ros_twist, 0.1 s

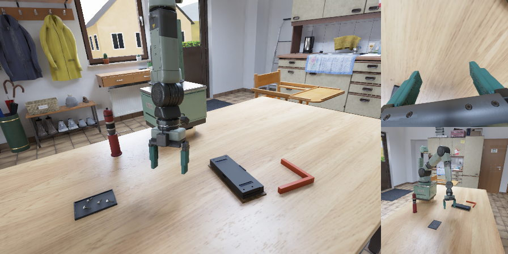R 369 -243 838, 9 -14 -99, 83 56 0, 94. Camera 888 -491 1195, -78 50 -37, 56 82 -6

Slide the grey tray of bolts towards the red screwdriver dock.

twist: {linear: {x: -0.059, y: -0.200, z: -0.007}, angular: {x: 0.10, y: 0.03, z: -0.66}}
gripper: {position: 0.094}
